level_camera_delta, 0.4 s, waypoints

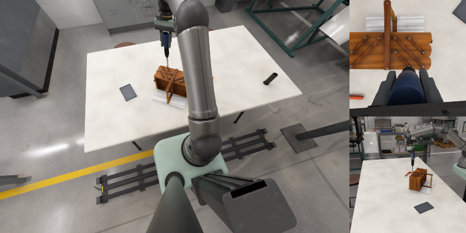R -52 459 667, -7 96 -26, -97 0 26, 34. Base. Camera 798, 0 91 40, 100 0 0

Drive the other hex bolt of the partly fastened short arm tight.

R500503500500500500490
